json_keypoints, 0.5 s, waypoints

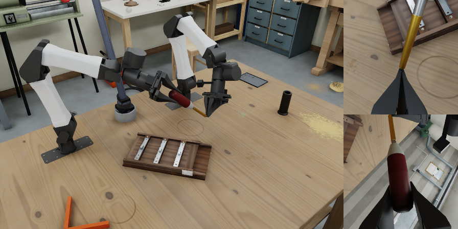R 318 63 238, 74 60 -30, -29 70 65, 35. L 333 206 110, 37 -42 -83, -93 -17 -33, 2. Camera 1027 -464 782, -67 47 -58, 59 81 -2
{"right": {"points": [228.5, -8.7, 273.8, 325.8, 44.0, 219.8, 309.6, 82.1, 255.7]}, "left": {"points": [288.7, 257.1, 208.8, 322.9, 204.4, 105.9, 343.3, 208.1, 113.2]}}

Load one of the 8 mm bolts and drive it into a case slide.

{"right": {"points": [228.5, -8.7, 273.9, 325.0, 45.6, 221.4, 310.3, 80.3, 254.1]}, "left": {"points": [288.5, 257.0, 208.5, 316.0, 203.0, 103.3, 350.3, 209.2, 115.5]}}
